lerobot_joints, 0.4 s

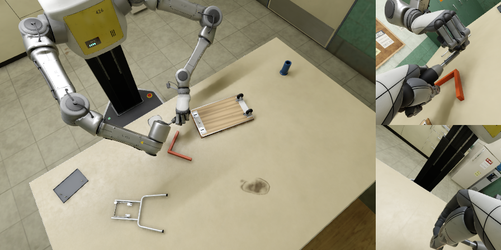R joints 76 21 -94 49 -54 87 44, 575 -3 848, 1 7 -100, -98 17 0, 0, tips 19 45 123, 20 56 124, 7 47 74, -11 44 66. L joints 44 59 -86 111 -17 -32 81, 588 142 824, 33 -11 -94, -71 62 -32, 0, tips 25 -82 120, 25 -82 98, 6 -50 85, -12 -38 75. Torso joints 748. Base. Camera 1122 -135 1894, -41 23 -88, 57 82 -5
{"right_j1.pos": 76.3, "right_j2.pos": 20.6, "right_j3.pos": -94.0, "right_j4.pos": 49.3, "right_j5.pos": -53.8, "right_j6.pos": 87.3, "right_j7.pos": 44.0, "right_grip.pos": 0, "right_thumb_x.pos": 18.7, "right_thumb_y.pos": 44.7, "right_thumb_z.pos": 122.6, "right_index_x.pos": 19.6, "right_index_y.pos": 56.5, "right_index_z.pos": 123.5, "right_middle_x.pos": 7.2, "right_middle_y.pos": 46.9, "right_middle_z.pos": 74.0, "right_ring_x.pos": -11.0, "right_ring_y.pos": 44.4, "right_ring_z.pos": 66.1, "left_j1.pos": 44.4, "left_j2.pos": 58.7, "left_j3.pos": -85.9, "left_j4.pos": 111.0, "left_j5.pos": -16.6, "left_j6.pos": -32.1, "left_j7.pos": 81.1, "left_grip.pos": 0, "left_thumb_x.pos": 25.0, "left_thumb_y.pos": -82.2, "left_thumb_z.pos": 120.4, "left_index_x.pos": 25.4, "left_index_y.pos": -82.0, "left_index_z.pos": 98.3, "left_middle_x.pos": 5.7, "left_middle_y.pos": -50.3, "left_middle_z.pos": 85.2, "left_ring_x.pos": -12.0, "left_ring_y.pos": -37.9, "left_ring_z.pos": 75.2, "t1.pos": 748.5, "forward.pos": 0.0, "left.pos": 0.0, "turn_left.pos": 0.0}

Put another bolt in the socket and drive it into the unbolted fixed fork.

{"right_j1.pos": 76.4, "right_j2.pos": 20.2, "right_j3.pos": -94.0, "right_j4.pos": 48.8, "right_j5.pos": -53.7, "right_j6.pos": 87.4, "right_j7.pos": 44.0, "right_grip.pos": 0, "right_thumb_x.pos": 17.7, "right_thumb_y.pos": 47.6, "right_thumb_z.pos": 121.5, "right_index_x.pos": 19.9, "right_index_y.pos": 55.7, "right_index_z.pos": 122.2, "right_middle_x.pos": 7.1, "right_middle_y.pos": 46.9, "right_middle_z.pos": 73.9, "right_ring_x.pos": -10.9, "right_ring_y.pos": 44.4, "right_ring_z.pos": 66.0, "left_j1.pos": 44.4, "left_j2.pos": 58.8, "left_j3.pos": -85.8, "left_j4.pos": 111.1, "left_j5.pos": -16.6, "left_j6.pos": -32.1, "left_j7.pos": 81.1, "left_grip.pos": 0, "left_thumb_x.pos": 28.6, "left_thumb_y.pos": -95.4, "left_thumb_z.pos": 109.7, "left_index_x.pos": 24.9, "left_index_y.pos": -77.3, "left_index_z.pos": 97.3, "left_middle_x.pos": 5.7, "left_middle_y.pos": -49.8, "left_middle_z.pos": 81.4, "left_ring_x.pos": -12.2, "left_ring_y.pos": -40.5, "left_ring_z.pos": 70.0, "t1.pos": 748.6, "forward.pos": 0.0, "left.pos": -0.2, "turn_left.pos": 0.0}
